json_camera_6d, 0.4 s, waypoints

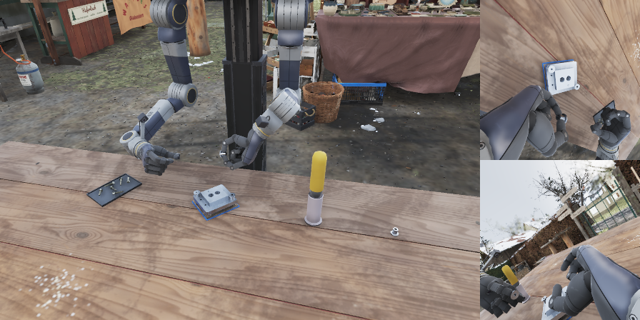R -189 2 1010, 96 24 -16, -21 21 -95, 16, tips 18 25 106, 17 69 108, 7 44 74, -10 40 66, -21 39 59. L -56 -17 1022, -92 8 37, -15 -98 -15, 1, tips 17 -34 106, 19 -56 108, 6 -44 64, -10 -42 57, -21 -41 52. Base. Camera 662, -4 -84 -54
{"right": {"position": [-0.189, 0.002, 1.010], "rotation": [0.191, -0.948, -0.255, -0.208, 0.215, -0.954], "gripper": 0.016, "thumb": [0.018, 0.025, 0.106], "index": [0.017, 0.069, 0.108], "middle": [0.007, 0.044, 0.074], "ring": [-0.010, 0.040, 0.066], "little": [-0.021, 0.039, 0.059]}, "left": {"position": [-0.056, -0.017, 1.022], "rotation": [-0.351, 0.189, -0.917, -0.146, -0.978, -0.145], "gripper": 0.001, "thumb": [0.017, -0.034, 0.106], "index": [0.019, -0.056, 0.108], "middle": [0.006, -0.044, 0.064], "ring": [-0.010, -0.042, 0.057], "little": [-0.021, -0.041, 0.052]}, "base": [0.000, 0.000, 0.000]}

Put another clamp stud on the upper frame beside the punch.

{"right": {"position": [-0.180, -0.002, 1.008], "rotation": [0.058, -0.972, -0.228, -0.259, 0.206, -0.944], "gripper": 0.017, "thumb": [0.018, 0.025, 0.106], "index": [0.017, 0.069, 0.108], "middle": [0.007, 0.043, 0.074], "ring": [-0.010, 0.041, 0.066], "little": [-0.021, 0.039, 0.059]}, "left": {"position": [-0.145, -0.004, 1.008], "rotation": [-0.270, 0.199, -0.942, 0.020, -0.977, -0.212], "gripper": 0.000, "thumb": [0.018, -0.037, 0.105], "index": [0.020, -0.052, 0.106], "middle": [0.006, -0.045, 0.064], "ring": [-0.010, -0.041, 0.058], "little": [-0.021, -0.041, 0.052]}, "base": [0.000, -0.001, 0.000]}
